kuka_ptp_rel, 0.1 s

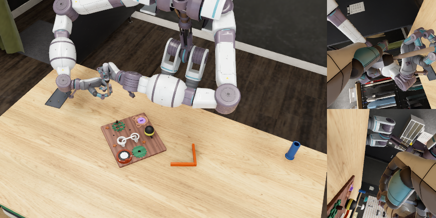R joints 71 66 -85 96 -23 82 -15, 479 -213 891, 14 97 -22, -98 17 12, 0, tips 24 48 133, 28 65 135, 9 54 85. L joints 84 28 -83 110 -55 26 47, 531 -265 1046, 39 -86 -33, 88 45 -12, 0, tips 84 -118 98, 31 -42 81, 7 -44 71. Torso joints 502. Base. Camera 1550 543 2149, -64 -26 -72, -43 90 5

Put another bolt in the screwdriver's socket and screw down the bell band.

; hold
